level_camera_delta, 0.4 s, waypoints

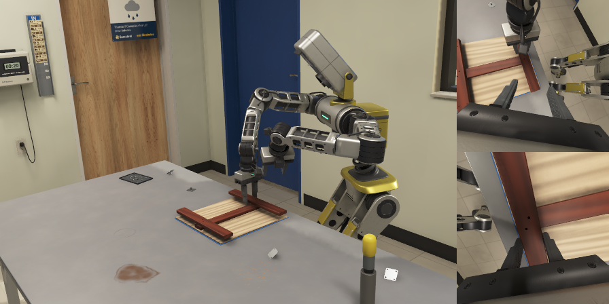R 51 733 1790, 1 100 -1, -79 1 -61, 40. L 138 565 1621, -8 82 57, 99 0 14, 60. Base. Camera 1529, -1 29 96, 100 5 0

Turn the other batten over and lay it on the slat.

R500506500500500500490 L500500500 B500500500
